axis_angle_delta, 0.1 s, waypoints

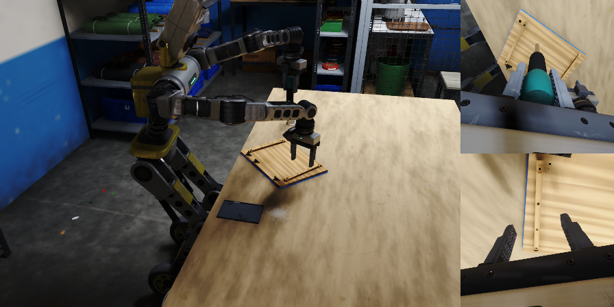R 563 -161 80, -1 0 -100, -85 53 0, 69. L 501 34 292, 0 0 -100, 83 -56 0, 36. Base. Camera 542 -1481 888, -16 84 -51, 98 17 -4

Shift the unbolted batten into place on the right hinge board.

right position: 0.6 0.7 -0.4; rotation: 0.02 -0.06 -1.00 9.4
left position: -0.1 0.0 0.1; gripper: 2.6
base: 0.0 0.0 0.0
